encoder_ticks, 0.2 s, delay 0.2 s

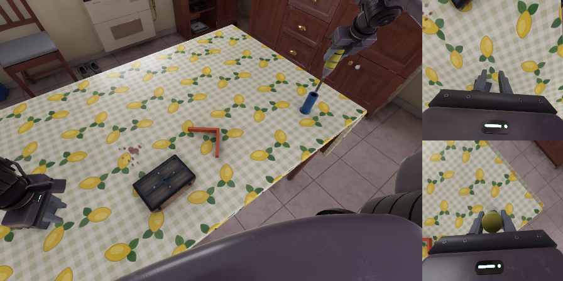R joints 103 65 -104 45 -68 5 92, 585 -654 263, 39 -14 -91, -34 -94 0, 37. L joints 106 67 -122 116 -71 -2 -147, 402 300 134, 0 -1 -100, -97 26 0, 26. Torso joints 740. Base. Head -20 55. Camera 124 -27 680, 54 -20 -82, -34 -94 0
3222,2788,868,2565,1274,2103,3094,37,3256,2806,660,3371,1236,2028,371,26,740,0,0,2048,1820,2674

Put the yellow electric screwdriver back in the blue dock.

3213,2794,871,2577,1281,2101,3101,0,3256,2806,660,3371,1236,2028,370,26,740,0,0,2048,1820,2674
